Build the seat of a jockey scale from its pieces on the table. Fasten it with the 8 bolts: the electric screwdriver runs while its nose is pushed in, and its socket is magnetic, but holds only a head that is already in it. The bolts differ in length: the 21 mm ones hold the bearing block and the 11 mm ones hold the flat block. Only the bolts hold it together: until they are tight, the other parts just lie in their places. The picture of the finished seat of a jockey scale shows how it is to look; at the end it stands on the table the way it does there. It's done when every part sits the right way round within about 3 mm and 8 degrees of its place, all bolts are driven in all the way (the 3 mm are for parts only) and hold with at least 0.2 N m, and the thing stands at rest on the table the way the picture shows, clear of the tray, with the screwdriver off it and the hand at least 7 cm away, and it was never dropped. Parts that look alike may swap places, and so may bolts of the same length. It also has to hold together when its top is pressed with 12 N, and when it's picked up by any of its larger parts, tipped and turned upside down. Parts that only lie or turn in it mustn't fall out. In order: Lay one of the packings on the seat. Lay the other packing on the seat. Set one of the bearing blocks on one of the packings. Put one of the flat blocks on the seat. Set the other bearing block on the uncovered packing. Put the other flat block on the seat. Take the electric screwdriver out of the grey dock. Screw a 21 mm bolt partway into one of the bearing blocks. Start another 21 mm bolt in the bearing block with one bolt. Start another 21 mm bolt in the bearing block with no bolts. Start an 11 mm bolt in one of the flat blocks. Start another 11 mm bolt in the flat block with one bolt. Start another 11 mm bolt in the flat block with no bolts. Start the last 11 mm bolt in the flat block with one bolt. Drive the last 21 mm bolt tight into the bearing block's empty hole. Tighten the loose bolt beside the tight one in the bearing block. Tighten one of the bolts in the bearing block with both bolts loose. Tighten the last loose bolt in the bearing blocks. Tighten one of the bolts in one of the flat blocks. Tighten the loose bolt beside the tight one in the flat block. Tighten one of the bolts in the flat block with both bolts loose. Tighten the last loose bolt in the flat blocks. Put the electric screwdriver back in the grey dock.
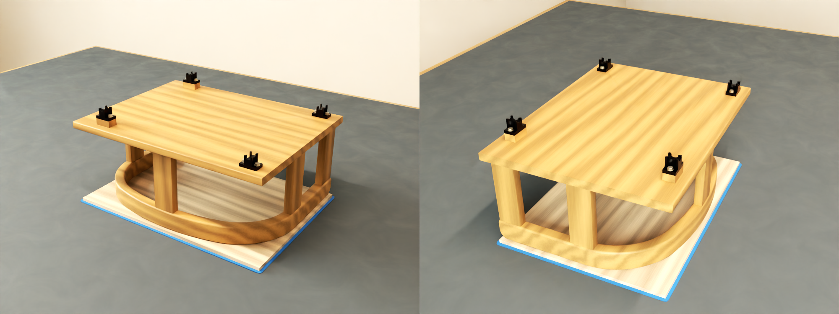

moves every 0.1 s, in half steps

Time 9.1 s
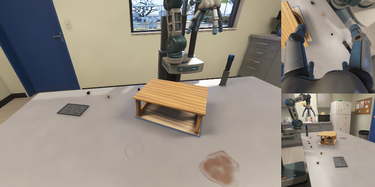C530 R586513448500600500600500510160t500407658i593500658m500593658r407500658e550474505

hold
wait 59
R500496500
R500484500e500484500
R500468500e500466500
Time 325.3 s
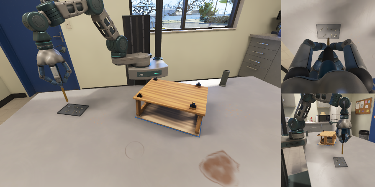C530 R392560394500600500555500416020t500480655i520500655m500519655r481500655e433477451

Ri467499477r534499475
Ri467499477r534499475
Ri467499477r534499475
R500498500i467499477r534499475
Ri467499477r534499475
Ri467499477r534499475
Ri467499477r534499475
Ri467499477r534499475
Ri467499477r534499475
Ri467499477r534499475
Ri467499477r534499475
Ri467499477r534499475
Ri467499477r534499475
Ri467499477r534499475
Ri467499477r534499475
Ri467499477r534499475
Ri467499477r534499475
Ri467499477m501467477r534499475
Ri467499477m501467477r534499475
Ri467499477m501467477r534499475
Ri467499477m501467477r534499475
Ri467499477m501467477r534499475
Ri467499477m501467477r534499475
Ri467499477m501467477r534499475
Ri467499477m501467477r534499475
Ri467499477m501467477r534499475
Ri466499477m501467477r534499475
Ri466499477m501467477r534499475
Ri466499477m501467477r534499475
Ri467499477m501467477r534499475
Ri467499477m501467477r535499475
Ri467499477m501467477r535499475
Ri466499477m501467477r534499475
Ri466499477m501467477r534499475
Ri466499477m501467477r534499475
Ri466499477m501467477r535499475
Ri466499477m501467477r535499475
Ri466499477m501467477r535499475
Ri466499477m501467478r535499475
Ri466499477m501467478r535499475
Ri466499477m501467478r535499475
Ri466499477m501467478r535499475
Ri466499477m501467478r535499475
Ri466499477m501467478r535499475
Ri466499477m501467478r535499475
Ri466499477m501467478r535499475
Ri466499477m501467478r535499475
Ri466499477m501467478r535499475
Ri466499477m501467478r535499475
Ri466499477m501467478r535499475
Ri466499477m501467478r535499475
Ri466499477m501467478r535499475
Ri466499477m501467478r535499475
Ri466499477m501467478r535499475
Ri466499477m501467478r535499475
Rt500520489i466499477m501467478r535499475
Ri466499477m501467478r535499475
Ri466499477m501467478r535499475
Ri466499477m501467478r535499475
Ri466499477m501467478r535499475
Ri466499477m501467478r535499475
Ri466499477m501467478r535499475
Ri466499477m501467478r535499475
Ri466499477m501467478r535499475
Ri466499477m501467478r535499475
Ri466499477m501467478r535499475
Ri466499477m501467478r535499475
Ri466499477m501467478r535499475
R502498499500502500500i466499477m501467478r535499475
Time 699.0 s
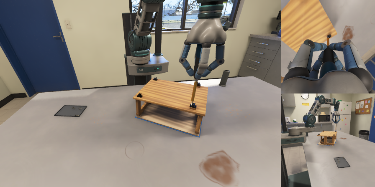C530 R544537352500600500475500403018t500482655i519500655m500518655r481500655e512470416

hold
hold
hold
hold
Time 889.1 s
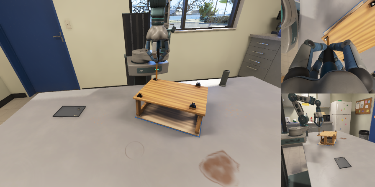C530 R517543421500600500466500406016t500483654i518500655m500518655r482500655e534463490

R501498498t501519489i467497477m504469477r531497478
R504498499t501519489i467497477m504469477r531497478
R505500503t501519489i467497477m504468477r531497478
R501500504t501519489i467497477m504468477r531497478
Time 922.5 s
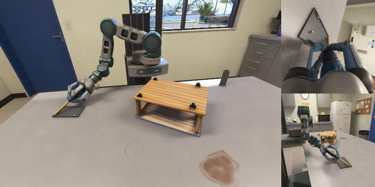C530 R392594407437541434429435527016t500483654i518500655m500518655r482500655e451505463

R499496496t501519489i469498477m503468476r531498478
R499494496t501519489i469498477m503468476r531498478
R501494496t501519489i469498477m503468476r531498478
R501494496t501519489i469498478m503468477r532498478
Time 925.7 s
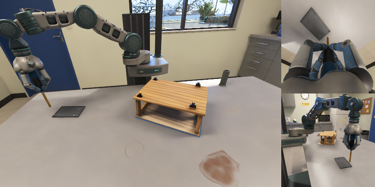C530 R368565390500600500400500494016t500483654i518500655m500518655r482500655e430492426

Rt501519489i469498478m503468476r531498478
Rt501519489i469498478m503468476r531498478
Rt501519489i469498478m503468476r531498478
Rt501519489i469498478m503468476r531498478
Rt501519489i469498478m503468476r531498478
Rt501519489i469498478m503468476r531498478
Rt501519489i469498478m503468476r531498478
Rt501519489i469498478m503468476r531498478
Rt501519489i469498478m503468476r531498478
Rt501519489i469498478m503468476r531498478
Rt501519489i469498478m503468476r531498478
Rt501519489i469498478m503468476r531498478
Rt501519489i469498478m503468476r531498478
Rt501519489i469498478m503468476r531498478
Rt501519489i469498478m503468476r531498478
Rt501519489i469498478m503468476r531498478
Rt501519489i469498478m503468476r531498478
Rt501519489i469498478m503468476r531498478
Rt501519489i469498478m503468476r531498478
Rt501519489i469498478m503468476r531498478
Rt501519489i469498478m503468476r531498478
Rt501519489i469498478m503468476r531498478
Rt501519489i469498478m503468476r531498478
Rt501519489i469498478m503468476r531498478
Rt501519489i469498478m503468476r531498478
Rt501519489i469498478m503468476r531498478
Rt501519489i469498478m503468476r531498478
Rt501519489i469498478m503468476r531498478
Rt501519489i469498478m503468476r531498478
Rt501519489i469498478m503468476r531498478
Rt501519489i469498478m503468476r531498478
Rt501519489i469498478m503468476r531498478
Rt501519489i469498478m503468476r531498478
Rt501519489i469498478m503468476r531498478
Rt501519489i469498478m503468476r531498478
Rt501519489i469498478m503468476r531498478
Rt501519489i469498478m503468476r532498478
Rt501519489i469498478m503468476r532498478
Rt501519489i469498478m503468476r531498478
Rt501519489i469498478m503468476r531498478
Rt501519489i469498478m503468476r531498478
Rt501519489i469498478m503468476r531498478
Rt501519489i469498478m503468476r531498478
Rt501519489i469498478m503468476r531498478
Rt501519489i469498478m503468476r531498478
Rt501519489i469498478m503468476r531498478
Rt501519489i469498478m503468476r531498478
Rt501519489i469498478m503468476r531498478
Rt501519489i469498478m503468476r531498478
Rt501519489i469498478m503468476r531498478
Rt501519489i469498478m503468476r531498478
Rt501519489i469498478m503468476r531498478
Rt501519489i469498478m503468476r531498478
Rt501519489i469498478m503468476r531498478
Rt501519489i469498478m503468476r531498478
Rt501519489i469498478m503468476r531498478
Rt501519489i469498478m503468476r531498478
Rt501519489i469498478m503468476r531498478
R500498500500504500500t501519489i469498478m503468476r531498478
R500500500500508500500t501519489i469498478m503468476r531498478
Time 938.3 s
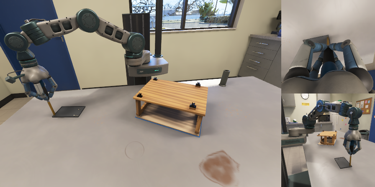C530 R373576387500600500448500585016t500483654i518500655m500518655r482500655e433496422

R500504500i469498478m503467476r532498478
Ri469498478m503467476r531498478
Ri469498479m503467476r531498478
R500502500i469498479m503467476r532498478
Ri469498479m503467476r532498478
Ri469498478m503467476r532498478
Ri469498478m503467476r532498478
Ri469498478m503467476r532498478
Ri469498479m503467476r532498478
Ri469498479m503467476r532498478
Ri469498479m503467476r532498478
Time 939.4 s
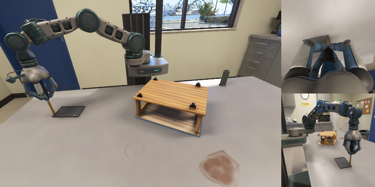C530 R373576387500600500448500585016t500483654i518500655m500518655r482500655e433496422

Ri469498478m503467476r532498478e495486504
R500502500501506502500i469498478m503467476r532498478
R504502501499520502500i469498479m503467476r532498478
R509502502498536501500t501519489i469498479m503467476r532498478
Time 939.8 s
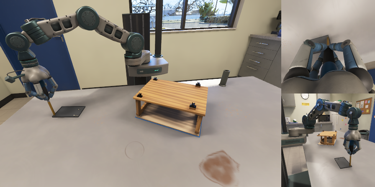C530 R373576387499600500457500590016t500483654i518500655m500518655r482500655e433494423

R511502501500554500500i469498479m503467476r532498478
R509502502500560500500i469498478m503467476r531498478
R504502499500544500500i469498478m503467476r531498478
R499498496500524500500i469498479m503467476r531498478
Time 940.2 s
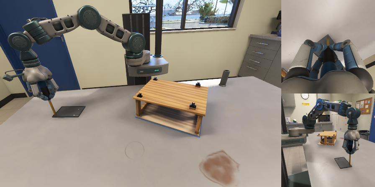C530 R375576387499600500491500600016t500483654i518500655m500518655r482500655e435493423

R497492497i469498479m503467476r532498478
R499486496i469498479m503467476r532498478
R499484498i469498479m503467476r532498478
R502488501i469498479m503467476r531498478
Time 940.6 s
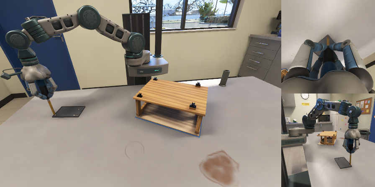C530 R374574386499600500493500600016t500483654i518500655m500518655r482500655e435493423

R506494507497500503500i469498479m503467476r531498478
R512498513490500509500i469498479m503467476r532498478
R521498525482502517500i469498479m503467476r532498478
R532500533475502523500i469498479m503467476r532498478
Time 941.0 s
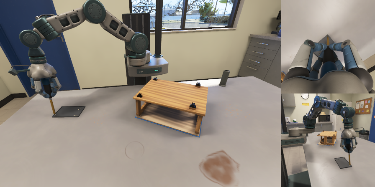C530 R377575390490599490494509599016t500483654i518500655m500518655r482500655e442487427

R537500536472502526500i469498479m503467476r531498478
R535504536472502526500i469498479m503467476r531498478
R534506534472502526500i469498479m503467476r532498478
R534510534472502526500i469498479m503467476r532498478
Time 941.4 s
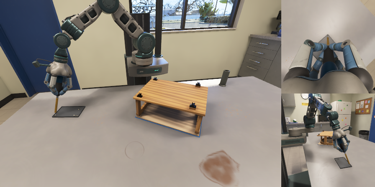C530 R385576397470590470491529595016t500483654i518500655m500518655r482500655e458477437

R532518533472500526500i469498479m503467476r532498478
R527524532472500526500i469498479m503467476r531498478
R527528530470500527500i469498479m503467476r531498478
R529532529469500525500i469498479m503467476r531498478
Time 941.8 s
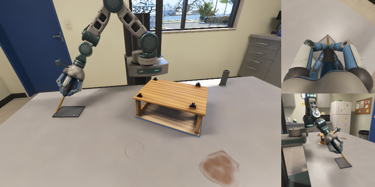C530 R391581403453574452483546587016t500483654i518500655m500518655r482500655e463476446

R529534529469500525500i469498479m503467476r532498478e477544552
R524536527471500524500i469498479m503467476r532498478
R521540525471500524500i469498479m503467476r531498478
R514536521475500521500t501518489i469498479m503467476r531498478
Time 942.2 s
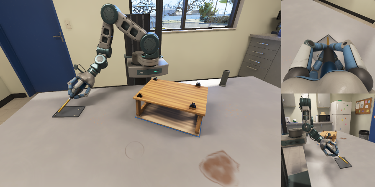C530 R396589408441553438474560576016t500483654i518500655m500518655r482500655e456489458

R508528514483500515500t501518489i469498479m503467476r531498478
R504516505492500508500t501518489i470498479m503467476r531498478
Rt501518489i470498479m503467476r531498478
Rt501518489i470498479m503467476r531498478
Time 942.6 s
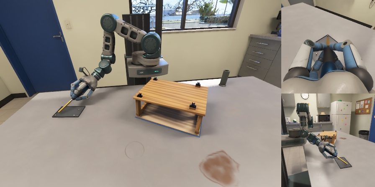C530 R396592409438545436470562572016t500483654i518500655m500518655r482500655e452500464

Rt501518489i470498479m503467476r531498478
Rt501518489i470498479m503467476r531498478
Rt501518489i470498479m503467476r531498478
Rt501518489i470498479m503467476r531498478
Rt501518489i470498479m503467476r531498478
Rt501518489i470498479m503467476r531498478
Rt501518489i470498479m503467476r531498478
Rt501518489i470498479m503467476r531498478
Rt501518489i470498479m503467476r531498478
Ri470498479m503467476r531498478
Ri470498479m503467476r531498478
Ri470498479m503467476r532498478
Ri470498479m503467476r532498478
Ri470498479m503467476r531498478
Rt501518489i470498478m503467475r531498477
Ri470498479m503467476r531498478
Ri470498479m503467476r531498478
Ri470498479m503467476r531498478
Ri470498479m503467476r531498478
Ri470498479m503467476r531498478
Ri470498479m503467476r531498478
Rt501518489i470498479m503467475r531498478
Rt501518489i470498479m503467475r531498478
Ri470498479m503467476r531498478
Ri470498479m503467476r531498478
Ri470498479m503467476r532498478
Rt501518489i470498479m503467475r532498478
Rt501518489i470498479m503467475r531498478
Ri470498479m503467476r531498478
Ri470498479m503467476r531498478
Rt501518489i470498479m503467475r532498478
Rt501518489i470498479m503467475r532498478
Rt501518489i470498479m503467475r532498478
Ri470498479m503467476r531498478
Ri470498479m503467476r531498478
Rt501518489i470498479m503467475r532498478
Rt501518489i470498479m503467475r532499478
Rt501518489i470498479m503467475r532499478
Rt501518489i470498479m503467475r532499478
Rt501518489i470498479m503467475r532499478
Rt501518489i470498479m503467475r532499478
R498502501t501518489i470499479m503467475r532499478
R495504497t501518489i470499479m503467475r532499478
R495504495t501518489i470499479m503467475r532499478
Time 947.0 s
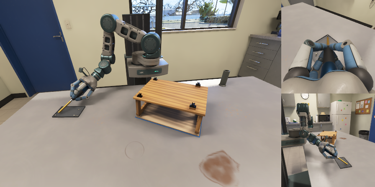C530 R396592409438546436470562572016t500483654i518500655m500518655r482500655e452500464

R495504495t501518489i470499479m503467475r532499478
R495504495t501518489i470499479m503467475r532499478
R495504495t501518489i470499479m503467475r532499478
R495502497t501518489i470499479m503467475r532499478
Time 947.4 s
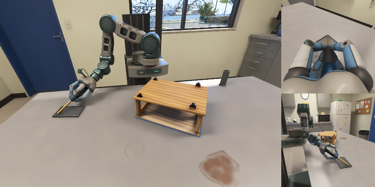C530 R394593408438546436470562572016t500483654i518500655m500518655r482500655e451501463

R498500499t501518489i470499479m503467475r532499478
Rt501518489i470499479m503467475r532499478
Rt501518489i470499479m503467475r532499478
Ri470499479m503467475r532499478
Ri470499479m503467475r532499478
Ri470499479m503467475r532499478
R499500498i470499479m503467475r532499478
R497500497i470499479m503467475r532499478
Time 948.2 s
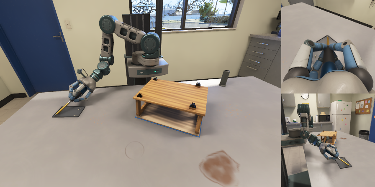C530 R394594407438545436470562572016t500483654i518500655m500518655r482500655e450502463

R496500495i470499479m503467475r532499478
R498500494i470499479m503467475r531499478
R498500494i470499479m503467475r531499478
R497500497i470499479m503467475r531499478
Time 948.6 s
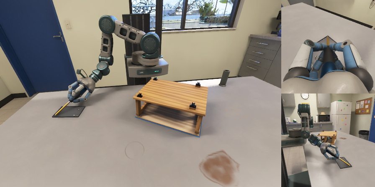C530 R393594406438545436470562572016t500483654i518500655m500518655r482500655e450502462

R497500497i470499479m503467475r532499478
R496500495i470499479m503467475r531499478
R495500495i470499479m503467475r531499478
R495500495i470499479m503467475r531499478
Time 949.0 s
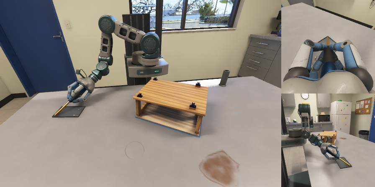C530 R393594406438545436470562572016t500483654i518500655m500518655r482500655e450502461

R495500495i470499479m503467475r532499478
Ri470499479m503467475r532499478
Ri470499479m503467475r532499478
Ri470499479m503467475r532499478
Ri470499479m503467475r532499478
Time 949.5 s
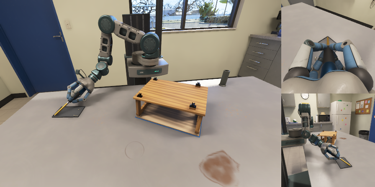C530 R392594405439546436470562572016t500483654i518500655m500518655r482500655e449501461

R497502497505498503500i470499479m503467475r532499478
R497502497511492511500i470499479m503467475r532499478
R496502499520486521500i470499479m503467475r531499478
R496500499523484525500i470499479m503467475r531499478
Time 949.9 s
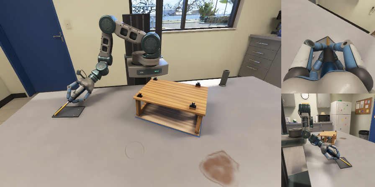C530 R392594406438545436459551575016t500483654i518500655m500518655r482500655e451502461

R495500497523484525500i470499479m503467475r532499478
R497502497523482525500i470499479m503467475r532499478
R497500497524482527500i470499479m503467475r532499478
R499502496524484527500i470499479m503467475r531499478
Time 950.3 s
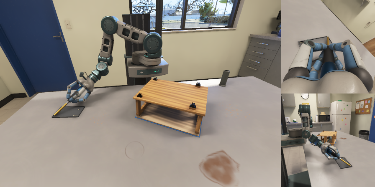C530 R392593406438544436442528576016t500483654i518500655m500518655r482500655e453503461

R499502496524484527500i470499479m503467475r532499478e499506498
R499502498523484525500i470499479m503467475r531499478
R498502499523484525500i470499479m503467475r532499478e496502499
R498500499523482525500i470499479m503467475r531499478
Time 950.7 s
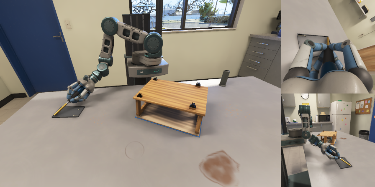C530 R392594405437543435429504571016t500483654i518500655m500518655r483500655e453504461

R498500499525484524500i470499479m503467475r531499478
R498500499525484524500i470499479m503467475r531499478e494500500
R498502499523484525500i470499479m503467475r531499478
R498502499523484525500i470499479m503467475r532499478e496504501
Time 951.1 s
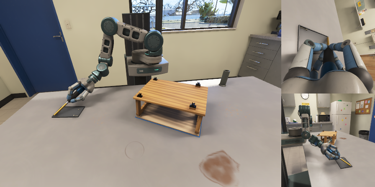C530 R392594405437542435423478560016t500483654i518500655m500517655r483500655e453504461

R500502500524484527500i470499479m503467475r531499478e496506499
R498502499526484526500i470499479m503467475r531499478
R498500499523484525500t501518490i470499479m503467475r531499478e498502501
R498498501523484525500t501518490i470499479m503467475r531499478
